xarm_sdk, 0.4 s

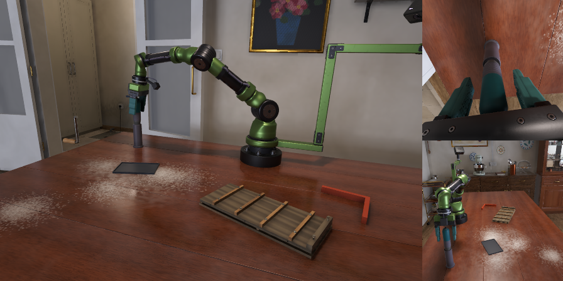R 44 -563 174, -1 -18 -98, 100 9 -2, 68. Camera 1030 119 371, -91 -30 -27, -32 95 3
arm.set_servo_cartesian([43.5, -563.4, 174.0, -178.7, 10.2, 95.1])
arm.set_gripper_position(611)

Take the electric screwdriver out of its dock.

arm.set_servo_cartesian([43.6, -563.3, 174.2, -178.7, 10.2, 95.1])
arm.set_gripper_position(488)
